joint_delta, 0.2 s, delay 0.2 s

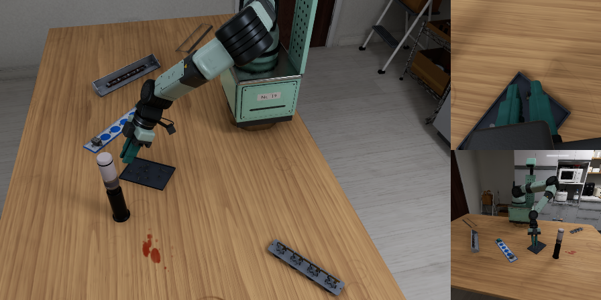R joints -72 72 -51 120 -40 -40 85, 453 201 66, 52 16 -84, 30 -95 0, 13. Camera 345 1025 859, -17 -70 -70, -98 22 2

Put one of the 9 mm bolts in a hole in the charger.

R501502500498501493491500
